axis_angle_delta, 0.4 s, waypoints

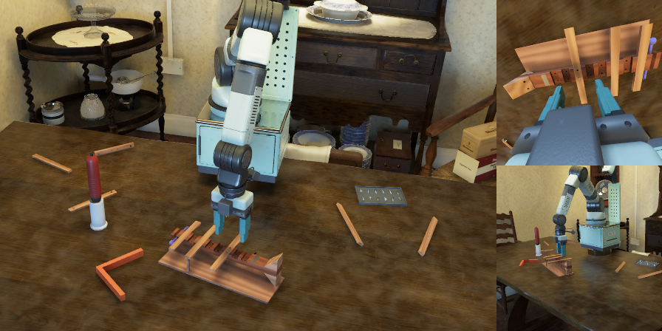R 433 66 105, 1 2 -100, -25 -97 -2, 60. Camera 1684 339 1072, -84 -16 -51, -21 98 4

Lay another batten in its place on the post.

position: -2.3 2.4 0.9; rotation: 0.96 -0.28 0.07 0.5; gripper: 7.4
